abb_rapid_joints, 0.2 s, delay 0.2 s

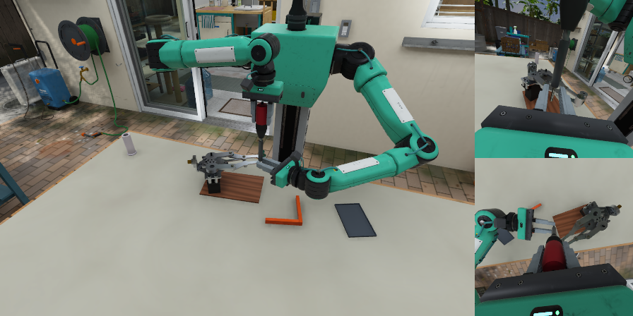R joints 101 19 -83 103 -78 98 -94, 500 -1 1124, 0 0 -100, -1 -100 0, 37. L joints 52 38 -70 95 -36 58 -89, 502 9 953, -35 -93 -11, -94 35 1, 21. Torso joints 642. Base. Camera 1177 195 1510, -73 -31 -61, -37 93 -3
T_ROB_R: MoveAbsJ [101.1,19.5,-82.7,103.5,-77.6,97.8,-94.0], vmax, fine, tool0;
T_ROB_R: g_MoveTo 36.7;
T_ROB_L: MoveAbsJ [51.7,38.3,-69.7,95.1,-35.8,58.4,-88.8], vmax, fine, tool0;
T_ROB_L: g_MoveTo 21.0;
Set_torso [642.0];
Set_base [0.0,0.0,0.0];

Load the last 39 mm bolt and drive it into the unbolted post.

T_ROB_R: MoveAbsJ [101.2,19.8,-82.4,104.7,-77.2,97.8,-93.1], vmax, fine, tool0;
T_ROB_R: g_MoveTo 0.0;
T_ROB_L: MoveAbsJ [53.1,43.5,-68.9,96.6,-36.3,61.7,-87.6], vmax, fine, tool0;
Set_base [0.0,0.1,0.0];
